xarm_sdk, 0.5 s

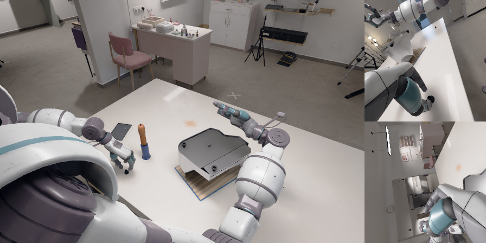R 667 -151 398, -43 73 53, 58 68 -45, 13, tips 21 35 153, 23 82 155, 9 54 93. L 398 196 46, 1 0 -100, -45 89 0, 14, tips 21 -34 153, 23 -82 155, 8 -54 93. Base. Camera 16 -441 884, 63 46 -63, 58 -81 -1
right.set_servo_cartesian([667.5, -151.0, 397.6, -40.3, -45.6, -9.5])
right.set_gripper_position(89)
right.move_thumb(21.5, 35.1, 153.0)
right.move_index(23.4, 81.8, 154.5)
right.move_middle(8.9, 54.2, 92.6)
left.set_servo_cartesian([397.8, 196.2, 46.5, 179.9, 0.4, -153.2])
left.set_gripper_position(100)
left.move_thumb(21.5, -33.8, 153.2)
left.move_index(23.2, -82.2, 155.0)
left.move_middle(8.2, -54.2, 93.0)
base.move(0.0, 0.0, 0.0)

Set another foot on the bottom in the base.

right.set_servo_cartesian([667.5, -150.8, 397.9, -40.3, -45.6, -9.5])
right.set_gripper_position(91)
right.move_thumb(21.5, 35.5, 153.1)
right.move_index(23.3, 81.2, 154.5)
right.move_middle(8.9, 54.2, 92.8)
left.set_servo_cartesian([397.7, 196.0, 31.5, 179.9, -0.1, -152.7])
left.set_gripper_position(101)
left.move_thumb(21.3, -33.6, 153.2)
left.move_index(22.9, -82.7, 154.2)
left.move_middle(7.9, -54.3, 92.6)
base.move(0.0, -0.1, 0.0)
